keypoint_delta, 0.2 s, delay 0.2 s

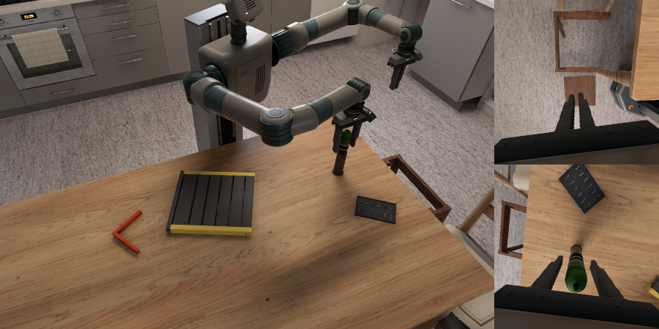R 362 965 1055, 0 100 0, -91 0 -42, 68. L 679 971 1477, -1 100 0, -88 0 -48, 10. Base. Camera 1114, -1 71 71, 100 2 0

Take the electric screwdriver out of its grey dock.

R500508501464500483537500517 L500500500 B500500500
